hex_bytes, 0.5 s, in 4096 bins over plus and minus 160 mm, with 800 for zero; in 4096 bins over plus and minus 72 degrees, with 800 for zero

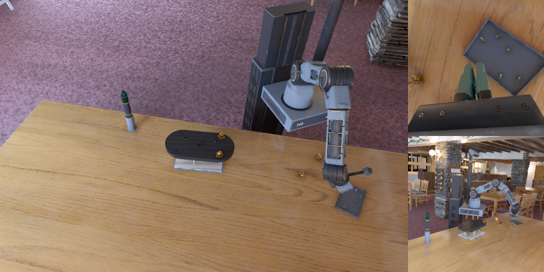R 594 1023 688, 56 79 26, 24 15 -96, 6. Base. Camera 1088, 1 73 68, 100 -1 0

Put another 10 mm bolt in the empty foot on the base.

5997A54DA6C58B0BD9FFF800800800
